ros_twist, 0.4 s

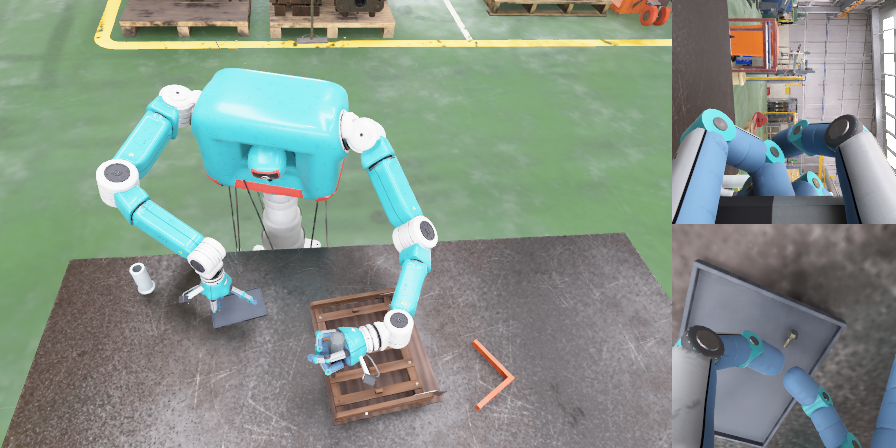R 475 -42 24, 0 0 -100, -99 -13 0, 5, tips 0 -9 111, 94 0 110, 0 10 111, -96 0 108. L 660 251 195, 52 -86 1, 60 37 70, 0, tips 0 0 113, 5 0 76, 0 -10 75, -8 0 75. Base. Camera 1047 340 1105, -65 -8 -76, -18 98 4

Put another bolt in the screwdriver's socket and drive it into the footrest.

right_twist: {linear: {x: 0.000, y: 0.000, z: 0.000}, angular: {x: 0.00, y: 0.00, z: 0.00}}
right_gripper: {position: 0.005}
right_thumb: {thumb_x: 0.000, thumb_y: 0.000, thumb_z: 0.000}
right_index: {index_x: 0.000, index_y: 0.000, index_z: 0.000}
right_middle: {middle_x: 0.000, middle_y: 0.000, middle_z: 0.000}
right_ring: {ring_x: 0.000, ring_y: 0.000, ring_z: 0.000}
left_twist: {linear: {x: -0.002, y: 0.006, z: -0.001}, angular: {x: 0.00, y: 0.00, z: 0.00}}
left_gripper: {position: 0.000}
left_thumb: {thumb_x: 0.000, thumb_y: 0.000, thumb_z: 0.000}
left_index: {index_x: 0.000, index_y: 0.000, index_z: 0.000}
left_middle: {middle_x: 0.000, middle_y: 0.000, middle_z: 0.000}
left_ring: {ring_x: 0.000, ring_y: 0.000, ring_z: 0.000}
cmd_vel: {linear: {x: 0.000, y: 0.000}, angular: {z: 0.000}}
